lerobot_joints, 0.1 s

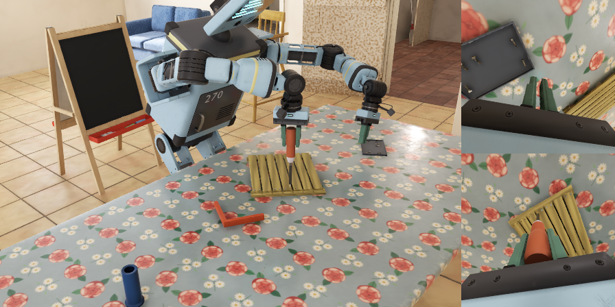R joints 140 22 -115 87 -68 75 117, 554 -114 190, 0 1 -100, -87 -50 0, 34. L joints 110 53 -95 80 -75 67 21, 577 319 59, 4 -34 -94, -2 -94 34, 8. Torso joints 388. Base. Camera 1413 -1212 810, -66 62 -43, 70 71 -4
{"right_j1.pos": 140.1, "right_j2.pos": 22.1, "right_j3.pos": -115.4, "right_j4.pos": 86.7, "right_j5.pos": -68.0, "right_j6.pos": 74.9, "right_j7.pos": 117.0, "right_grip.pos": 31, "left_j1.pos": 109.6, "left_j2.pos": 53.2, "left_j3.pos": -94.6, "left_j4.pos": 79.7, "left_j5.pos": -74.7, "left_j6.pos": 67.4, "left_j7.pos": 20.6, "left_grip.pos": 7, "t1.pos": 387.7, "forward.pos": 0.0, "left.pos": 0.0, "turn_left.pos": 0.0}

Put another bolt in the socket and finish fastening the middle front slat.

{"right_j1.pos": 140.2, "right_j2.pos": 22.2, "right_j3.pos": -115.4, "right_j4.pos": 86.8, "right_j5.pos": -67.9, "right_j6.pos": 74.9, "right_j7.pos": 116.9, "right_grip.pos": 0, "left_j1.pos": 112.0, "left_j2.pos": 53.7, "left_j3.pos": -97.9, "left_j4.pos": 76.8, "left_j5.pos": -79.8, "left_j6.pos": 71.3, "left_j7.pos": 37.6, "left_grip.pos": 8, "t1.pos": 387.7, "forward.pos": 0.0, "left.pos": 0.0, "turn_left.pos": 0.0}
